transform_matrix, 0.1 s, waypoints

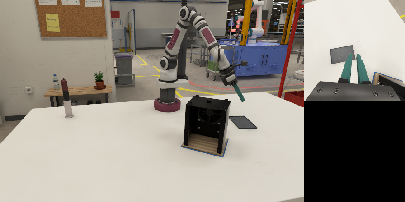R 357 277 163, 19 50 -84, 91 -42 -4, 13. Camera 1206 -345 497, -92 19 -34, 20 98 -1
matrix: 0.378 0.906 0.193 0.357 0.754 -0.422 0.503 0.277 0.537 -0.045 -0.842 0.163; gripper: 0.013

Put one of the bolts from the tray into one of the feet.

matrix: 0.405 0.899 0.166 0.345 0.783 -0.435 0.444 0.288 0.472 -0.050 -0.880 0.150
